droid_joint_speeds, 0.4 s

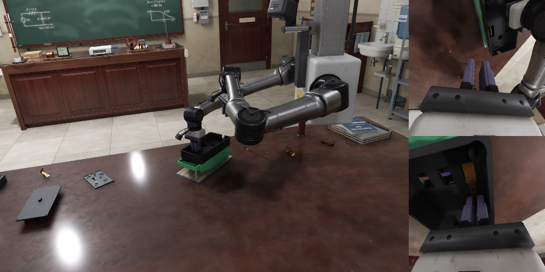R joints 70 10 -80 69 69 -89 3, 594 -8 98, 0 1 -100, 82 -57 0, 7. L joints 82 32 -69 120 88 -99 114, 434 74 308, 10 -15 -98, 46 -87 18, 14. Torso joints 313. Base. Camera 474 1374 779, 5 -91 -41, -100 -3 -6

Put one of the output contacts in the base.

[0.00, -0.02, 0.02, -0.05, 0.02, 0.01, -0.04, 1.00, 0.00, 0.00, 0.00, -0.01, 0.00, 0.00, -0.01, 0.85, 0.000, 0.000, 0.000, 0.000]
